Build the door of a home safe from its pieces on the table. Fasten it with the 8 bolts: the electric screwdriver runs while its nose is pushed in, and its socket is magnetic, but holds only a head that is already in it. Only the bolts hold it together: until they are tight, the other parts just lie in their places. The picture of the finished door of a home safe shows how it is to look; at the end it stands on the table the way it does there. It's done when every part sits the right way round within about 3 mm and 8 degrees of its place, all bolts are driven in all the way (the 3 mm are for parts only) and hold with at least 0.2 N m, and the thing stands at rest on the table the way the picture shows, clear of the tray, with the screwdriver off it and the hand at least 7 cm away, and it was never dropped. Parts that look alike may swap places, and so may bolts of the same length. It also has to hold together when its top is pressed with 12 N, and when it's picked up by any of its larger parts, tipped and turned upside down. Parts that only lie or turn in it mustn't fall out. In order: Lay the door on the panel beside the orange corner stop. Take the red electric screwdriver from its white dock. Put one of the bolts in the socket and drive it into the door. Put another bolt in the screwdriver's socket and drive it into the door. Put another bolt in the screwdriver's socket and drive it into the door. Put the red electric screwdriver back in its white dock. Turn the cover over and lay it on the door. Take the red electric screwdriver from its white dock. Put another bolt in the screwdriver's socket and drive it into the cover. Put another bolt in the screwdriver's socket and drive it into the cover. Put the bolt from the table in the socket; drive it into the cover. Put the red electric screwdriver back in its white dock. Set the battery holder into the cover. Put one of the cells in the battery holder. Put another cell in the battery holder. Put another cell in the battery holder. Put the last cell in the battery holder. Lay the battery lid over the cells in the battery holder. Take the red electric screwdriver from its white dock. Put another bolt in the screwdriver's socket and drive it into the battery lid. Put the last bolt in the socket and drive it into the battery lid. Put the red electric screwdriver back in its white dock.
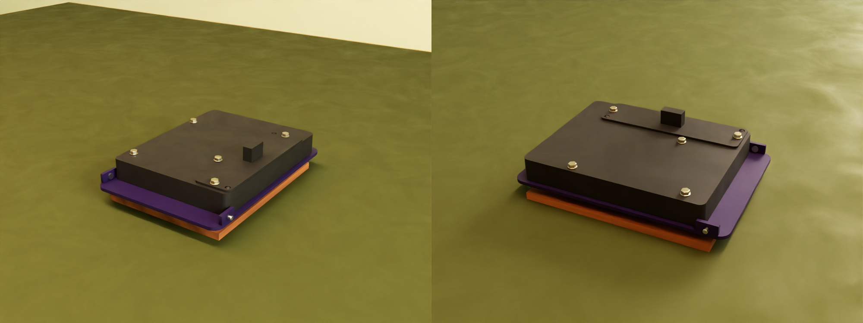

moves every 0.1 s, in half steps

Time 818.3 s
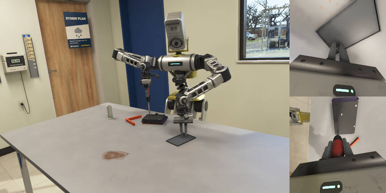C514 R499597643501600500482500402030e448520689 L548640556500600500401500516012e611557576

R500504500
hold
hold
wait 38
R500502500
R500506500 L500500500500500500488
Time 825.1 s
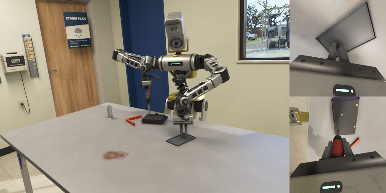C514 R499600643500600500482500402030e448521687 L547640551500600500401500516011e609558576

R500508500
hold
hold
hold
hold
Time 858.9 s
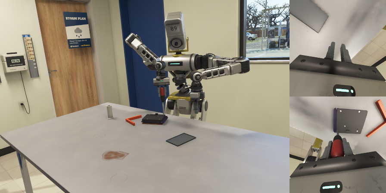C514 R525597633500600500400500506030e479496664 L571611570500600500545500589019e642548582

R500502500
R500502500
hold
R500500500
hold
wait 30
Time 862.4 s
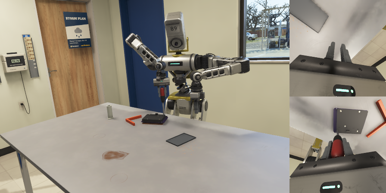C514 R525598633500600500400500506030e479496664 L571611570500600500545500589019e642548582

R500502500
R500506500e508498496
R500508500
R500510500
R500512500
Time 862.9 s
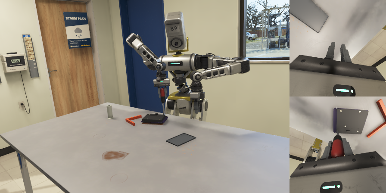C514 R525599633500600500400500506030e480496663 L571611570500600500545500589019e642547582

R500510500
hold
R498508500
hold
hold
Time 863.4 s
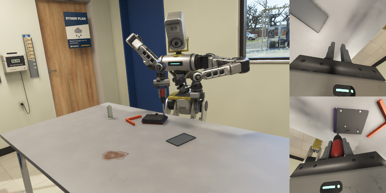C514 R525599633500600500400500506030e480496663 L571611570500600500545500589019e642547582

hold
hold
hold
R500508500
hold
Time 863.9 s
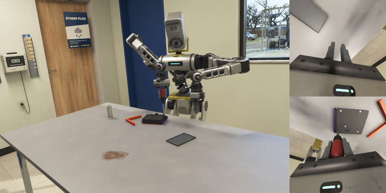C514 R525599633500600500400500506030e481496663 L571611570500600500545500589019e642547582

hold
hold
hold
hold
R500508500
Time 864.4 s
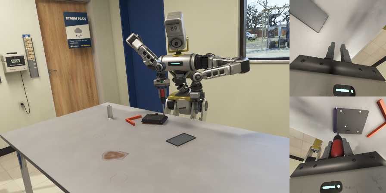C514 R525600633500600500400500506030e481496663 L571611570500600500545500589019e642547582

hold
hold
R498508500
hold
hold
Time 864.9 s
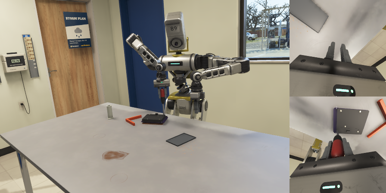C514 R525600633500600500400500506030e481496663 L571611570500600500545500589019e642547582

R500508500
hold
hold
hold
hold
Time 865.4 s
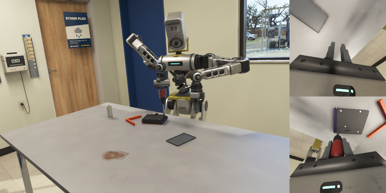C514 R525600633500600500400500506030e481496662 L571611570500600500545500589019e642547582

R500508500
hold
hold
hold
hold
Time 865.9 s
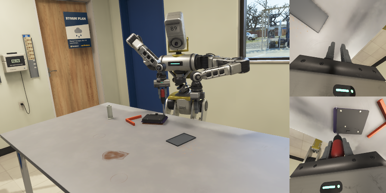C514 R525600633500600500400500506030e481496662 L571611570500600500545500589019e642547582

R498508500
hold
hold
hold
R500506500
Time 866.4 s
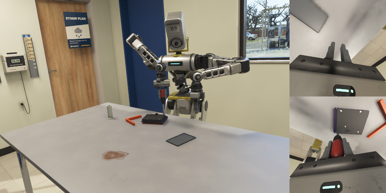C514 R525600633500600500400500506030e481496662 L571611570500600500545500589019e642547582

R500500500
R500496500
R500496500500496500500
R500496500500492500500
R500494500
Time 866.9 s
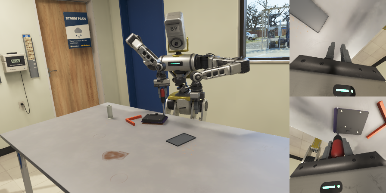C514 R525599633500600500400500503030e480496663 L571611570500600500545500589019e642548582

R500492502 L500500500
R500490500
R500490500
hold
hold
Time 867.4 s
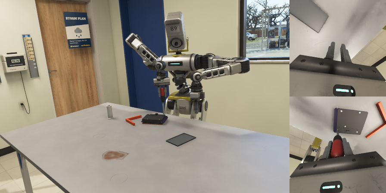C514 R525597633500600500400500503030e480496664 L571611570500600500545500589019e642547582

hold
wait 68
R500492500
R498480500
R490466504
R480454509500496500500e478484541
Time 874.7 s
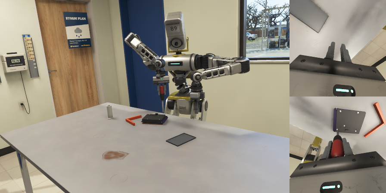C514 R524594633500600500400500503030e478495667 L571611570500600500545500589019e642547582

R463444514500494500500
R443440521502492500500
R427442525502490500500
R417444530500488500500e442510597
R411446532500486500500
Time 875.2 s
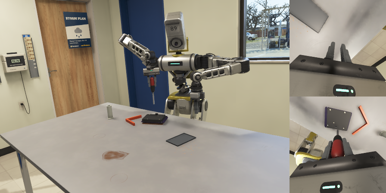C514 R506577640501600500400500493030e464494687 L571611570500600500545500589019e642547582

R409448532500486500500
R407448530500486502500e450546592
R405448530502486502500
R405452532502486502500
R405458532500486502500e471558567
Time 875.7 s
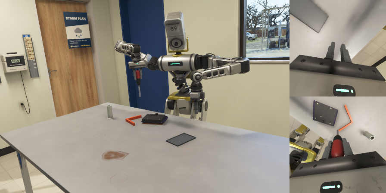C514 R482564648501600500402501480030e452505712 L571611570500600500545500589019e642548582

R403470533500486502500
R402486535502488500500
R400504537502488502500
R398520537500486502500
R398528537500486502500e496550544
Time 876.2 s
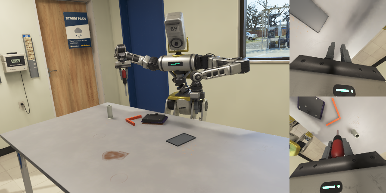C514 R455564657501600500405501468030e447522727 L571611570500600500545500589019e642548582

R398530537500486502500
R400528535500486502500
R398530535502488502500
R403530531502488502500
R415532528500488502500
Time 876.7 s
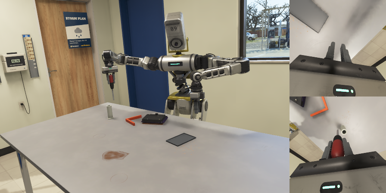C514 R430573666501600500410501456030e447532734 L571611570500600500545500589019e642548582

R435530523500492502500
R453526516500494502500
R472520507
R488514501
R498508498
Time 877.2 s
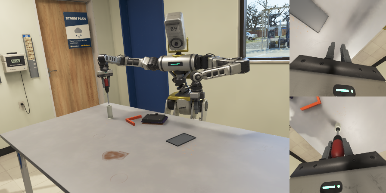C514 R421579669500600500412500453030e447535736 L571611570500600500545500589019e642548582

hold
R500500500
hold
R500498500
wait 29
R500500500
R500508500
R500522500
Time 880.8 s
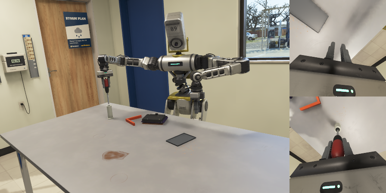C514 R421580669500600500412500453030e447536736 L571611570500600500545500589019e642548582

R500540500
R500554500
R498564500
R498568500
R500568500
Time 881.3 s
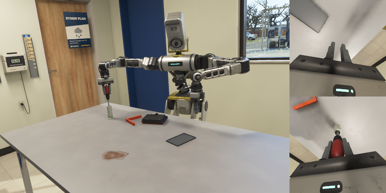C514 R421594669500600500412500453030e446539736 L571611570500600500545500589019e642548582

R500564500
R502552500
R500536500
R500520500e498510498
R500512500 Le498494498
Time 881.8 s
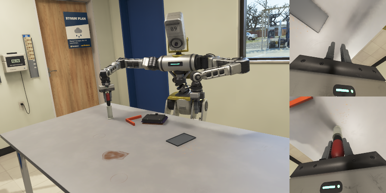C514 R421607669500600500412500453030e446541736 L571611570500600500545500589019e642548582

hold
hold
hold
hold
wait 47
R498502500500500500518
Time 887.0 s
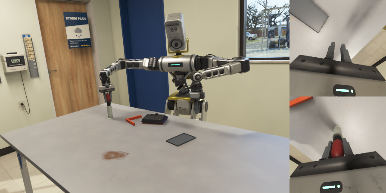C514 R421607669500600500412500453030e446542736 L571611570500600500545500589019e642547582

hold
hold
R502502500
hold
hold
hold
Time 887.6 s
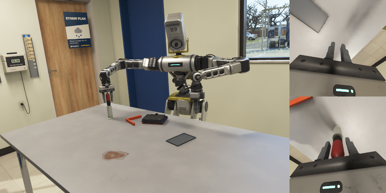C514 R421608669500600500412500453048e446542736 L571611570500600500545500589019e642547582

R500496500
R500490500
R500476500
R500456500
R500434500
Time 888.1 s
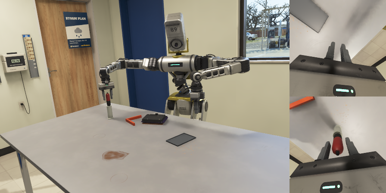C514 R421601669500600500412500453048e446542736 L571611570500600500545500589019e642547582

R500416500
R500412500
R500418498
R500436498
R500456500
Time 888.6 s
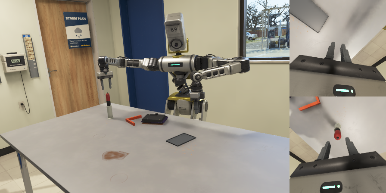C514 R421581669500600500412500453048e446539735 L571611570500600500545500589019e642547582

R500476502
hold
hold
hold
hold
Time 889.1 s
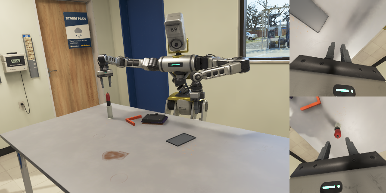C514 R421579669500600500412500453048e446538735 L571611570500600500545500589019e642547582

hold
hold
hold
hold
hold
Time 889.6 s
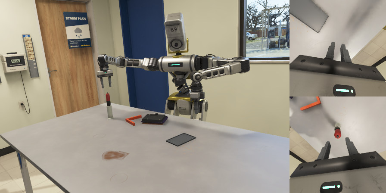C514 R421579669500600500412500453048e446538735 L571611570500600500545500589019e642547582

done
